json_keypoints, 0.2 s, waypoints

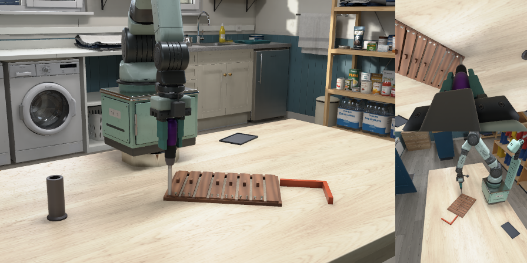R 346 -157 917, -1 -1 -100, -7 -100 1, 35. Camera 1345 -840 1243, -77 59 -24, 61 79 1
{"arm": {"points": [348.0, -155.7, 1036.6, 348.1, -129.6, 916.4, 344.3, -184.0, 916.9]}}

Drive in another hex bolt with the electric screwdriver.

{"arm": {"points": [363.3, -138.9, 1034.9, 354.7, -137.5, 914.8, 353.3, -157.4, 916.4]}}
